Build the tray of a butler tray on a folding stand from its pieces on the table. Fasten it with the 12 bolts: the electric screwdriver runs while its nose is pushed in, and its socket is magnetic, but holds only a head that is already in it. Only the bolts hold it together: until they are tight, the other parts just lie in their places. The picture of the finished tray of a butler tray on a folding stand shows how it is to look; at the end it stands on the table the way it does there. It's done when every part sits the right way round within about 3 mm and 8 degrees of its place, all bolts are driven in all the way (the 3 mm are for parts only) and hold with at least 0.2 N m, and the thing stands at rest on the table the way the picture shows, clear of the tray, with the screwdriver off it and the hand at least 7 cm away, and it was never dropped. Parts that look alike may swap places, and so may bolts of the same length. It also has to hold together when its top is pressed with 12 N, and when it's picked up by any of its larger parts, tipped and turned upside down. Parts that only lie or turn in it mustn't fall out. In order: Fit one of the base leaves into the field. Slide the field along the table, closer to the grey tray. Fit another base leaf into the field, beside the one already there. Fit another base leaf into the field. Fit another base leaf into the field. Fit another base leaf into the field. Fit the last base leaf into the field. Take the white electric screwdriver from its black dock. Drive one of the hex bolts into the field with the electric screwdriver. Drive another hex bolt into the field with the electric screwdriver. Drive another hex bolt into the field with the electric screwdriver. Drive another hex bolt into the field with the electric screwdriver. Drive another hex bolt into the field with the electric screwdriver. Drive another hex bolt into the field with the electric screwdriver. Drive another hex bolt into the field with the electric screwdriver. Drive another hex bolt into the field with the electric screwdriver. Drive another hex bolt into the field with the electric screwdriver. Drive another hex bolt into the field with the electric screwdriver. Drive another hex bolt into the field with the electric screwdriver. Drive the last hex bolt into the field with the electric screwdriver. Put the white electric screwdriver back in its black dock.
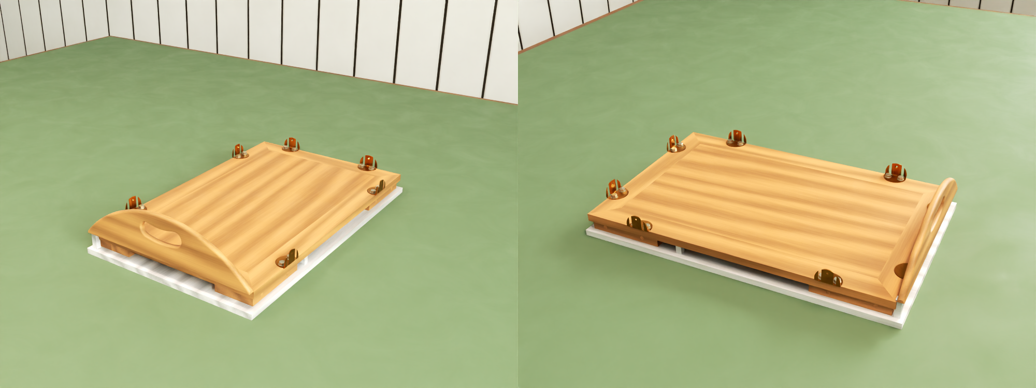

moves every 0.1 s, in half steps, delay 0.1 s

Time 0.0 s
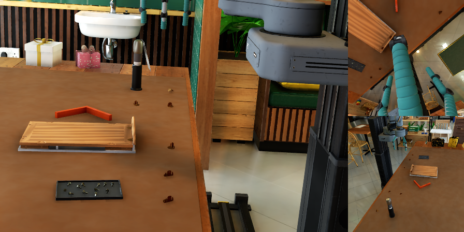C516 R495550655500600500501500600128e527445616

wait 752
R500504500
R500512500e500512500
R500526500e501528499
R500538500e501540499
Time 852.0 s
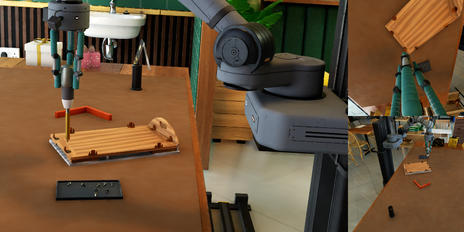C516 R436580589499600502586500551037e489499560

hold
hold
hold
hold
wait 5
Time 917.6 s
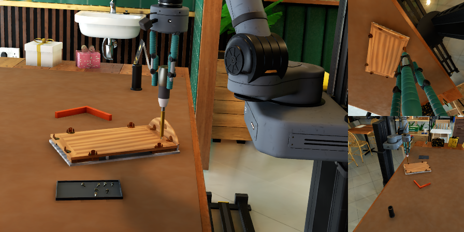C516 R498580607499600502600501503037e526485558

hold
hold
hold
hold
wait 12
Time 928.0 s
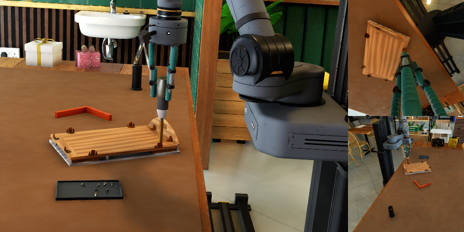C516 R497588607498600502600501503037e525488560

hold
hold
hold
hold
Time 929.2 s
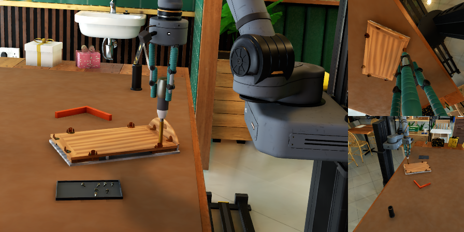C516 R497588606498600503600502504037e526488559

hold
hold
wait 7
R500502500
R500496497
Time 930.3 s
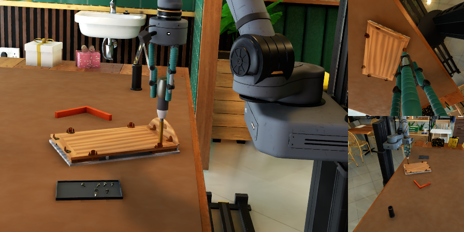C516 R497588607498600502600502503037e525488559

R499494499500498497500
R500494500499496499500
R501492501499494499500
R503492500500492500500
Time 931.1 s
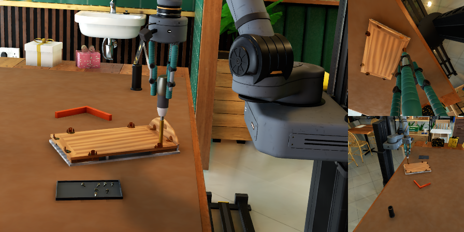C516 R497587606499600502600501507037e526488559

hold
R500498500500498500500
hold
hold
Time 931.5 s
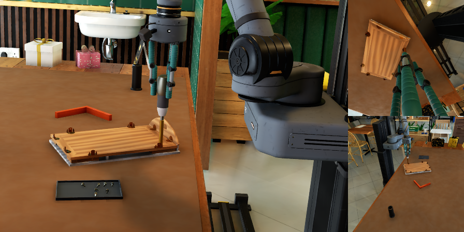C516 R497587607499600502600501507037e525488559

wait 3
R501496499
R501490499
R503482500
R504476504
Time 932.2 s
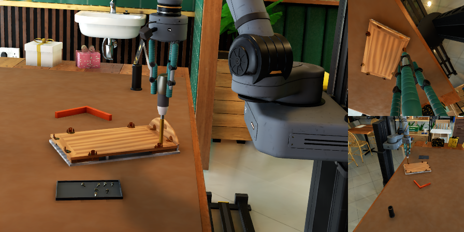C516 R497585606499600502600501507037e526487559

R504474507
R504474507
R504480504
R503490503
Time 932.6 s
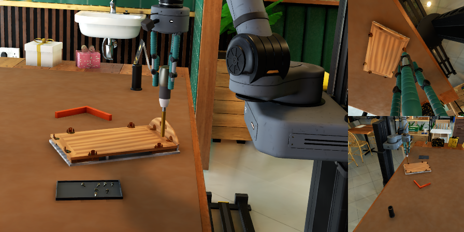C516 R498580608499600502600501507037e526486558

hold
R500498500
hold
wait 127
R500494500
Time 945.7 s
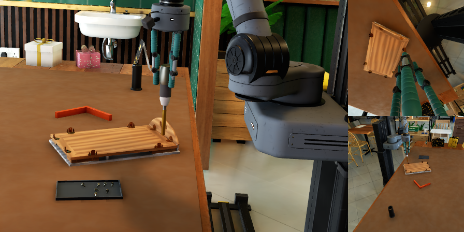C516 R498580608499600502600501507037e527486558

R501488499
R499482496500496500500
R493476490500490500500
R488472478500478500500
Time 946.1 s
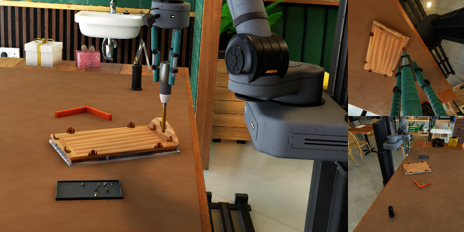C516 R498577607499600502600501510037e527485557

R484472468500464500500
R477476458500452500500
R472482447500442500500
R468486440500436500500
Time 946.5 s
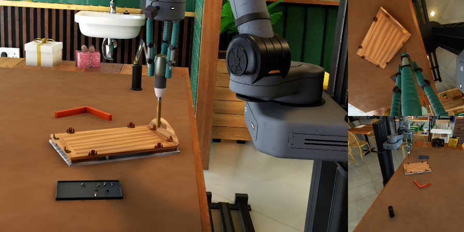C516 R494572600498600502592501539037e527483552

R465490437500436500500
R464490438499436499500
R464490441497436500500
R464490441499436501500
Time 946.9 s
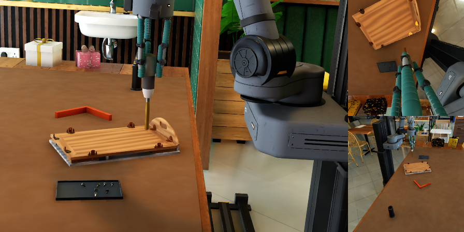C516 R486569586498600501563500578037e528482545

R466490441499436501500
R469492441500436500500
R469496441500436500500
R468500440499436501500
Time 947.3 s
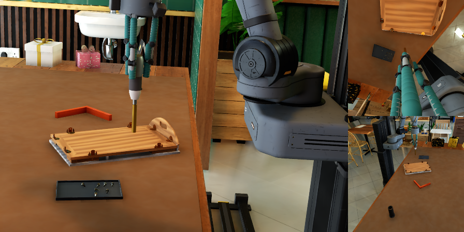C516 R479568573498600500519500598037e527481540

R467504438499436501500
R468506440500436500500e488512481
R472508444500436500500
R471512445499436501500
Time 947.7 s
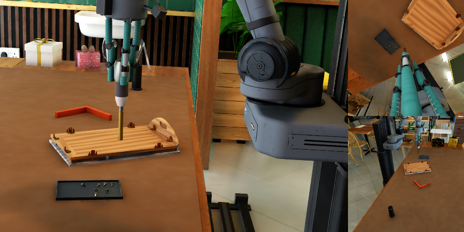C516 R472569560499600499470501595037e525482536

R465516445499436501500
R465526442500436500500
R469536441500436500500
R473544445499442501500
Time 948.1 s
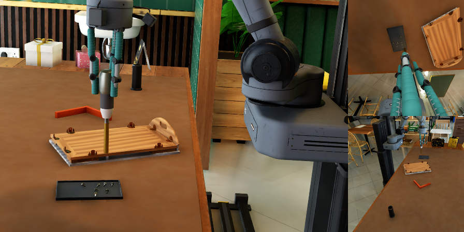C516 R465574548500600498429501570037e520484532

R477546455499452501500
R483536470499464501500
R488522481500476500500
R493508490500488500500e493512493
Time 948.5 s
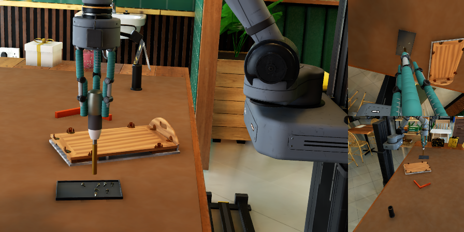C516 R460583539500600497409501542037e514488530

R497502497
hold
hold
hold
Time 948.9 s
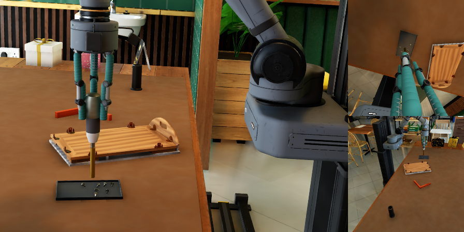C516 R459584539500600498408501540037e513489529

hold
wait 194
R500500500
R503506500
R507514499
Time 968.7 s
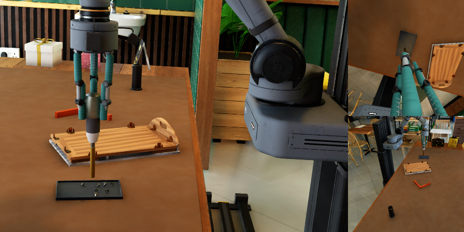C516 R459584539500600498408501540037e513489529

R508522500
R508528500
R506524500
R503516500
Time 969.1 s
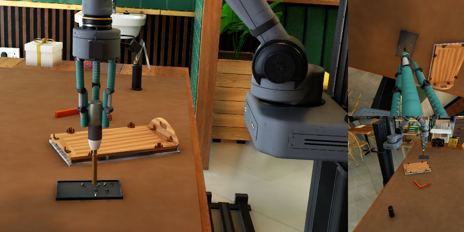C516 R461589539500600497408501540037e513490529

R501508501500504500500
R499504499499514501500
R493504496500532500500
R487504493500550500500
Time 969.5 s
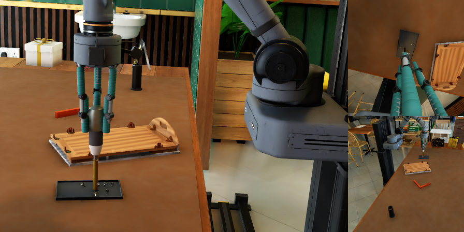C516 R461592539500600497410501544037e512491529

R483504491500566500500
R482504490499576501500
R481502488500580503500
R479502489500582503500
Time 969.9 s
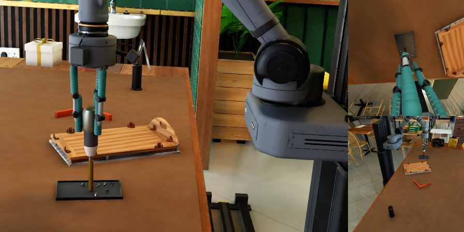C516 R458592537500600498439501580037e510492528

R481504488499582501500
R482504490499582501500e495516491
R481502488499580501500
R481502488501580501500
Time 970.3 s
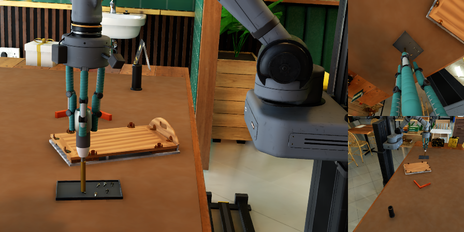C516 R454592535498600499496501600037e509495526

R479502489501580501500
R478502491500582503500
R479500489500582503500
R481500488499580501500
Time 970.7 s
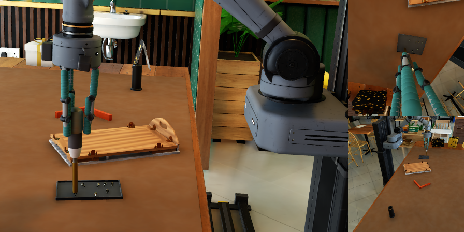C516 R450592533498600501554500584037e506497525

R479502489499580501500e489522494
R482502490500576500500
R483502488501564501500
R485502487500546503500
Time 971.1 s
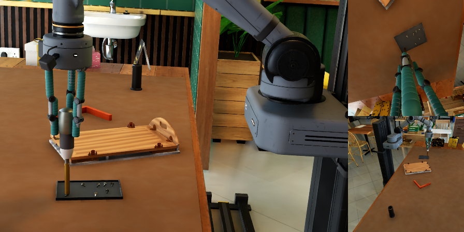C516 R446592531499600502592500539037e503501523

R488500490500526503500
R493500493499510501500
R496500496
hold
